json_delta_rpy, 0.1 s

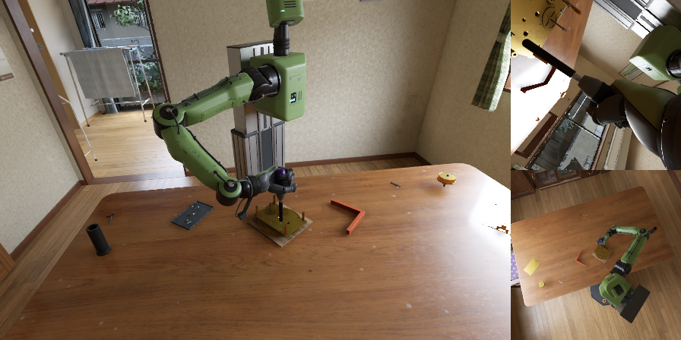R 402 -276 986, 79 62 -4, -62 79 -4, 0, tips 35 65 102, 20 37 68, 6 36 68, -9 33 62. Base. Camera 845 -798 1440, -68 53 -51, 65 76 -6

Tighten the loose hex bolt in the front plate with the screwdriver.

{"arm": {"position": {"x": 1.7, "y": -1.7, "z": -7.6}, "rotation": {"roll": 0.0, "pitch": -0.1, "yaw": -1.9}}}
